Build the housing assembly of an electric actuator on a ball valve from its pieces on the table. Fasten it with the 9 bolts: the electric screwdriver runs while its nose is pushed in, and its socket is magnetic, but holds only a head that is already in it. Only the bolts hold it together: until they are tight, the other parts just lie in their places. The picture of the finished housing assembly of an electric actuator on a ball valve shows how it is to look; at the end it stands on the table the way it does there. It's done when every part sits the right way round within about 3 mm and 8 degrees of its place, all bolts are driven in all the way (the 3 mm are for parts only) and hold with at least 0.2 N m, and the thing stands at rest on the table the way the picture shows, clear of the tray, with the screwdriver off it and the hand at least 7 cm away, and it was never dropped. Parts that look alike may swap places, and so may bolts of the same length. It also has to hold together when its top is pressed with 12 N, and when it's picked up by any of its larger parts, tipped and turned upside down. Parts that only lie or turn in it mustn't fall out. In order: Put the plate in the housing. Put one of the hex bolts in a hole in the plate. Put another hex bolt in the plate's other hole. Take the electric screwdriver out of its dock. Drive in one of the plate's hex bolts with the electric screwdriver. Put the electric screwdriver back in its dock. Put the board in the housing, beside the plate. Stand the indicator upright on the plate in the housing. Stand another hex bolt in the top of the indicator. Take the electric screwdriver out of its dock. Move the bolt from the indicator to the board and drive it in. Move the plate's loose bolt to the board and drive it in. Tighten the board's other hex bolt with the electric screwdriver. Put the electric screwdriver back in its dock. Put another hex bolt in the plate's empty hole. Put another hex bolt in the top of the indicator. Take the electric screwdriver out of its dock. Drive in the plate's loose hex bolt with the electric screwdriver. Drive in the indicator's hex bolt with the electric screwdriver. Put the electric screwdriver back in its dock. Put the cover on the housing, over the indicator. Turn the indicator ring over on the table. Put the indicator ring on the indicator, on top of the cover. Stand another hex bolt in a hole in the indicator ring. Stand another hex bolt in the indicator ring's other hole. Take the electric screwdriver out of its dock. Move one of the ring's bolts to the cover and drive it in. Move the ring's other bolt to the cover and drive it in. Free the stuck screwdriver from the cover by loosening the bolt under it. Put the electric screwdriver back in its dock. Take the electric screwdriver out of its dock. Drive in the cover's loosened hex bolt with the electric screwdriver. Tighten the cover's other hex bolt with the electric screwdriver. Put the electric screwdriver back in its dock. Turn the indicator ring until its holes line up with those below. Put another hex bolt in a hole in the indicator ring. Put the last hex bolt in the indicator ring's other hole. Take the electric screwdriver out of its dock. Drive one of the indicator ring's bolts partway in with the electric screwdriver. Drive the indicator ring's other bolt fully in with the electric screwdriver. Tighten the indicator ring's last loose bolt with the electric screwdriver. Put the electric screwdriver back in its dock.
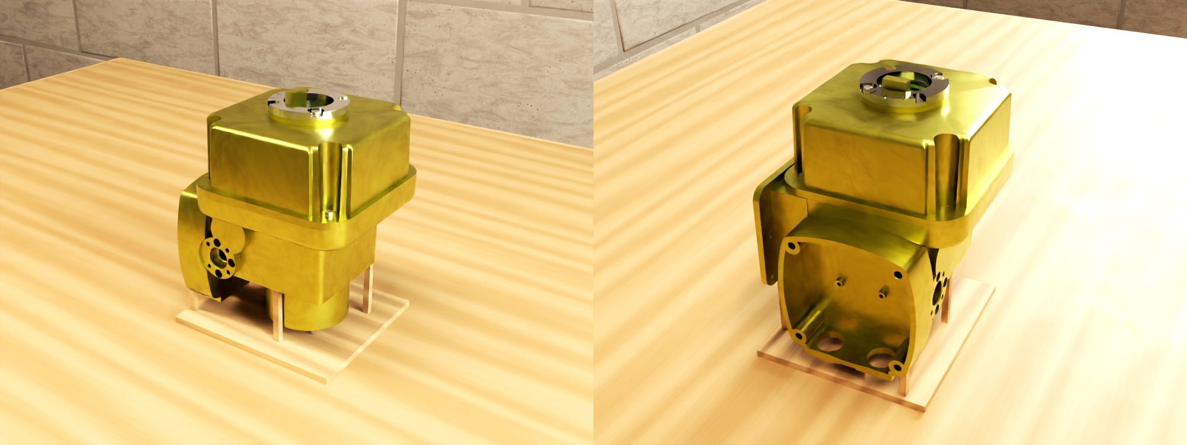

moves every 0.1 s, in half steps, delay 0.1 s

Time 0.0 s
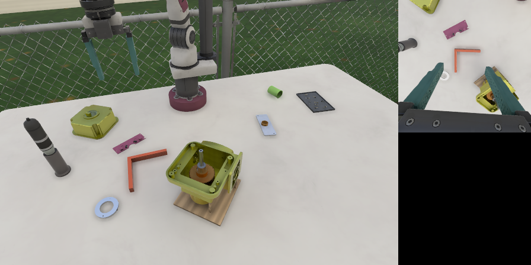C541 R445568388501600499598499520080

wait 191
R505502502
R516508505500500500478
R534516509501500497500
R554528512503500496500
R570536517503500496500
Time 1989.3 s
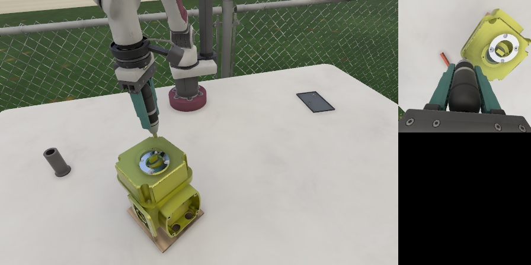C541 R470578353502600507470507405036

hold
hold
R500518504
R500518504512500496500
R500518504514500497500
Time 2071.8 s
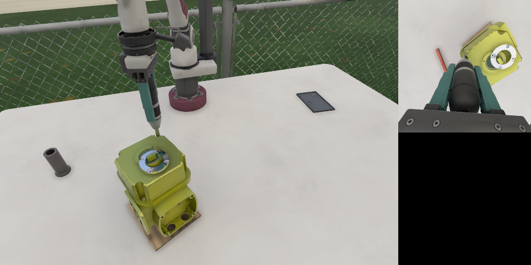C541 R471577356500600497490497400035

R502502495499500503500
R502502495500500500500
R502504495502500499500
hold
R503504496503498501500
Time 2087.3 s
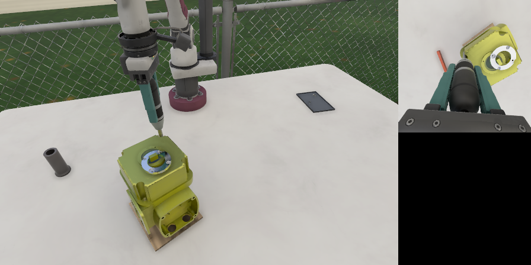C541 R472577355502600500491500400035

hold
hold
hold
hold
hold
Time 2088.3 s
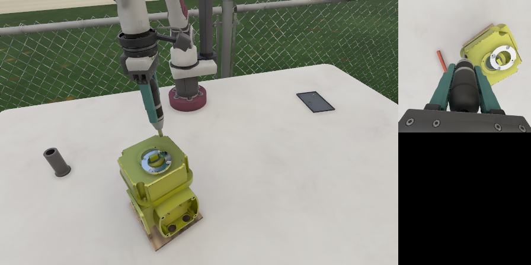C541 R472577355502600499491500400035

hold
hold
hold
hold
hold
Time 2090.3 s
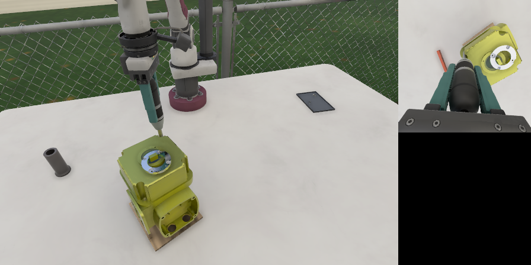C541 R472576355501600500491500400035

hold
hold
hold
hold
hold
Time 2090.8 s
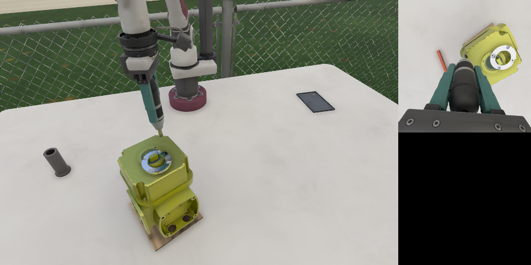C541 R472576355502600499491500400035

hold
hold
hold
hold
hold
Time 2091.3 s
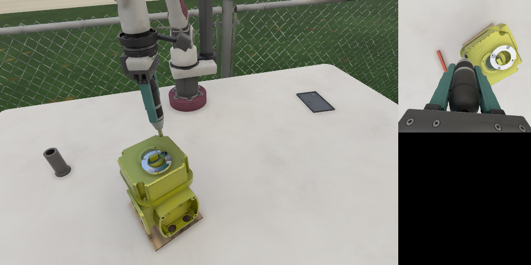C541 R472576355502600499491500400035

hold
hold
hold
hold
hold
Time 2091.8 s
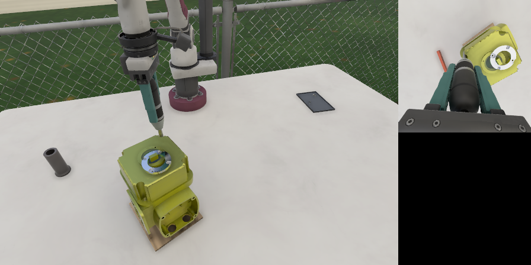C541 R472577355502600500491500400035

hold
hold
hold
hold
R500502500500500500500
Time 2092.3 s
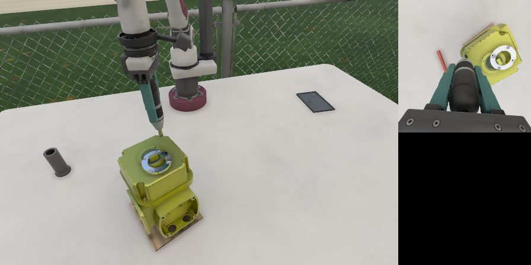C541 R472577355502600499491500400035

hold
R502504499499500498500
hold
R503504501496500497500
R503504501
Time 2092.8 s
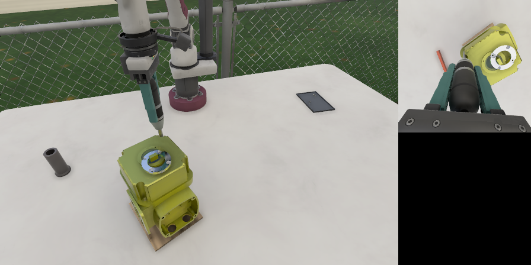C541 R472577355502600499491499400035

R504504500498500496500
R504506500497500495500
hold
R504504500496500493500
hold
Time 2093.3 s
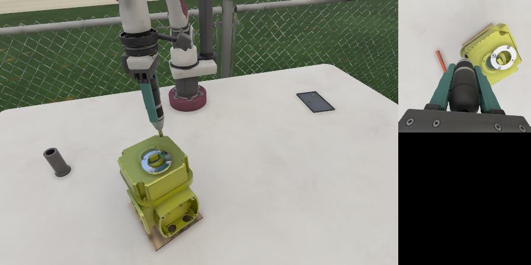C541 R472577356502600497490497400035

R506504499497500495500
hold
hold
hold
hold
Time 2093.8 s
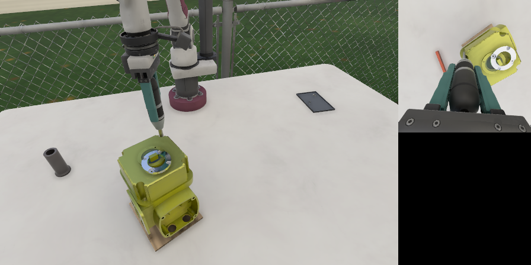C541 R473577356502600497491497400035

hold
hold
hold
hold
hold
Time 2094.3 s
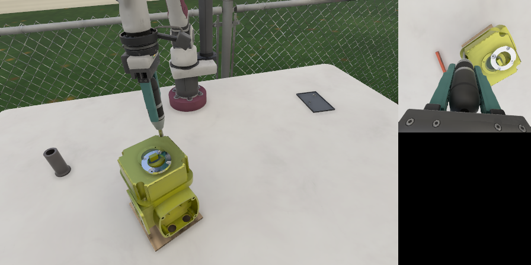C541 R473577356503600496491497400035

hold
hold
hold
hold
hold
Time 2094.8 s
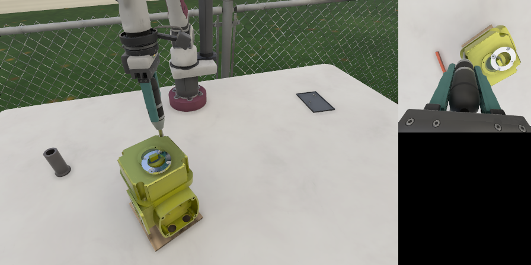C541 R473577356503600496491497400035

hold
hold
hold
hold
R502504499
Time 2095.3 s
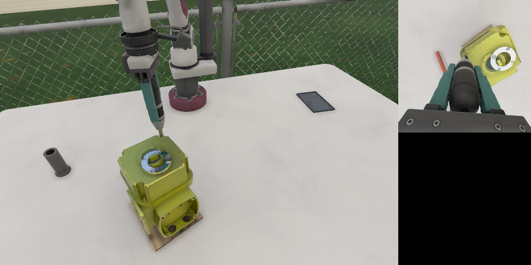C541 R473577356503600496491497400035

hold
hold
hold
hold
hold
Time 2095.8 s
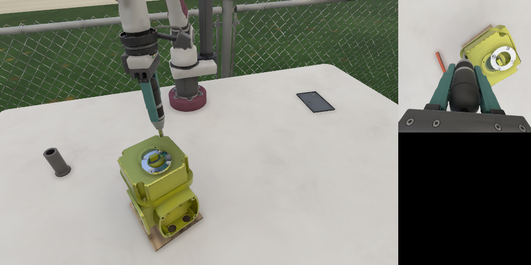C541 R473577356504600496490497401035

hold
hold
hold
hold
hold
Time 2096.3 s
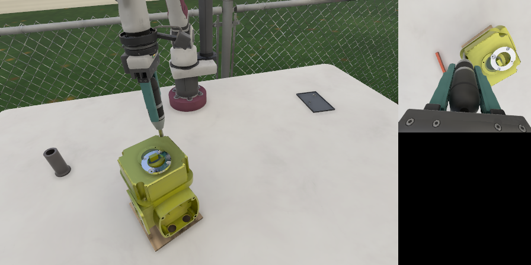C541 R473577356504600496491496401035

hold
hold
hold
hold
hold
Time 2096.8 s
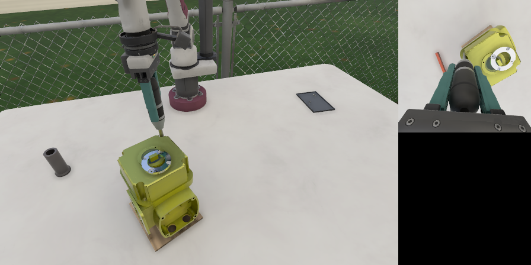C541 R473577356504600496491496401035

hold
hold
hold
hold
hold
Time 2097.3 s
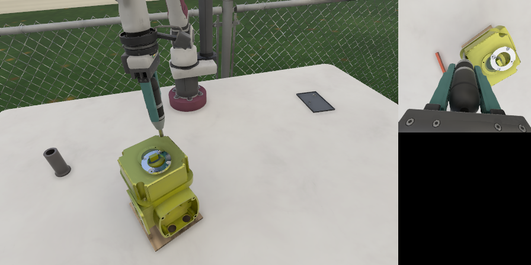C541 R473577356504600496491496401035

hold
hold
hold
hold
hold
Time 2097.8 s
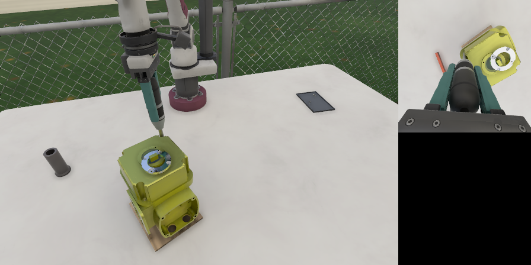C541 R473577356504600496491496401035

hold
hold
hold
hold
hold
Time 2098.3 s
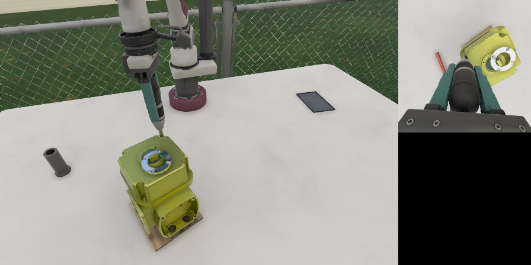C541 R473577356504600496491496400035

hold
hold
hold
hold
hold
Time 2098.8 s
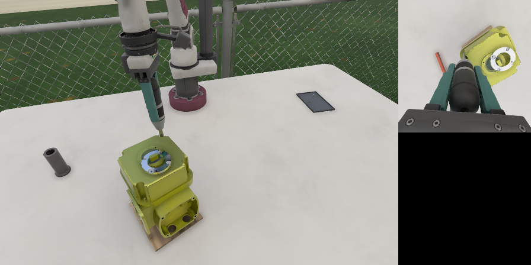C541 R473577356504600496491496400035

hold
hold
hold
hold
hold
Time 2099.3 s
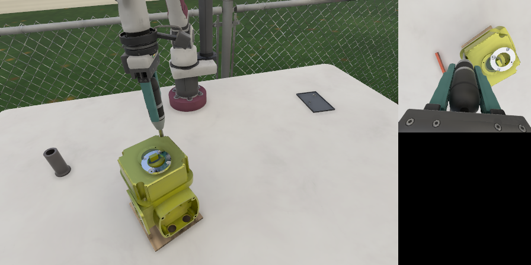C541 R473577356504600496491496401035

hold
hold
hold
hold
hold
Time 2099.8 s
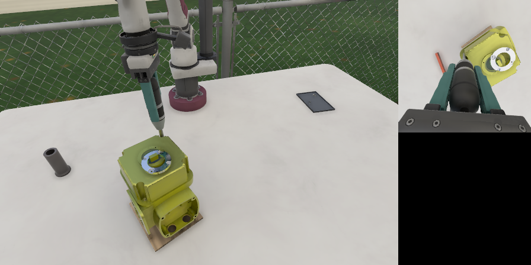C541 R473577356504600496492496400035

hold
hold
hold
hold
hold
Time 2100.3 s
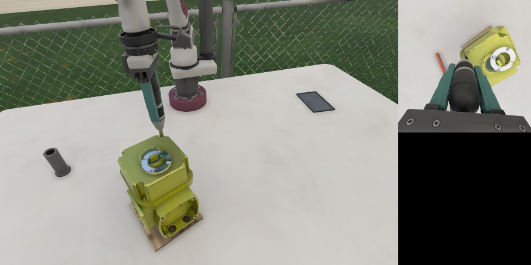C541 R473577356504600496491496400035

hold
hold
hold
hold
hold
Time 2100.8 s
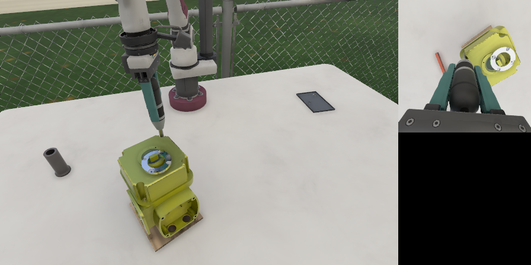C541 R473577356504600496491496400035

hold
hold
hold
hold
hold
